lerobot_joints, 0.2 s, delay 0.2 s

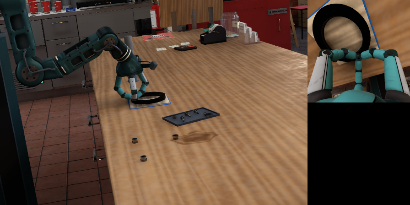R joints -33 -4 117 19 -75 155, 340 217 779, 0 5 -100, -51 -86 -4, 13, tips 0 -15 136, 13 8 136, -12 7 136. Torso joints 647. Base. Camera 995 -1219 1194, -36 89 -27, 93 35 -11
{"j1.pos": -32.9, "j2.pos": -3.9, "j3.pos": 116.5, "j4.pos": 19.2, "j5.pos": -74.7, "j6.pos": 155.1, "grip.pos": 9, "thumb_x.pos": 0.0, "thumb_y.pos": -15.1, "thumb_z.pos": 135.8, "index_x.pos": 13.1, "index_y.pos": 7.6, "index_z.pos": 135.9, "middle_x.pos": -12.2, "middle_y.pos": 7.0, "middle_z.pos": 135.8, "t1.pos": 646.7, "forward.pos": 0.0, "left.pos": 0.0, "turn_left.pos": 0.0}

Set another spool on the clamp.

{"j1.pos": -32.8, "j2.pos": -3.9, "j3.pos": 116.2, "j4.pos": 19.3, "j5.pos": -74.7, "j6.pos": 154.8, "grip.pos": 12, "thumb_x.pos": 0.0, "thumb_y.pos": -17.6, "thumb_z.pos": 136.2, "index_x.pos": 15.0, "index_y.pos": 8.5, "index_z.pos": 135.6, "middle_x.pos": -14.6, "middle_y.pos": 8.2, "middle_z.pos": 136.2, "t1.pos": 646.7, "forward.pos": 0.0, "left.pos": 0.0, "turn_left.pos": 0.0}
